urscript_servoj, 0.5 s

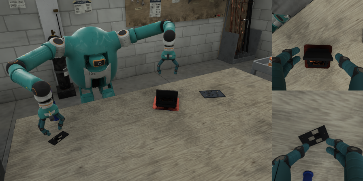R joints 85 67 -61 78 86 -89 105, 573 -342 63, -4 -1 -100, 24 -97 0, 40, tips 0 -29 146, 12 28 147, -12 28 146. L joints 94 101 -67 110 -77 87 87, 441 400 182, 0 0 -100, 58 81 0, 84, tips 0 51 145, 12 -50 147, -12 -50 147. Torso joints 410. Base. Camera 1419 -240 664, -81 34 -47, 40 92 -3
servoj([1.4898, 1.1776, -1.0583, 1.3630, 1.5057, -1.5448, 1.8389]) # right
rq_move(175) # right
set_thumb([0.000, -0.029, 0.146]) # right
set_index([0.012, 0.028, 0.147]) # right
set_middle([-0.012, 0.028, 0.146]) # right
servoj([1.6408, 1.7677, -1.1706, 1.9250, -1.3419, 1.5128, 1.5185]) # left
rq_move(85) # left
set_thumb([0.000, 0.051, 0.145]) # left
set_index([0.012, -0.050, 0.147]) # left
set_middle([-0.012, -0.050, 0.147]) # left
set_torso([0.410])
set_base([0.000, 0.000, 0.0000])

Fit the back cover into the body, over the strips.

servoj([1.4632, 1.1619, -1.0629, 1.3470, 1.4893, -1.5148, 1.8305]) # right
rq_move(206) # right
set_thumb([0.000, -0.021, 0.146]) # right
set_index([0.012, 0.020, 0.147]) # right
set_middle([-0.012, 0.020, 0.146]) # right
set_index([0.012, -0.051, 0.147]) # left
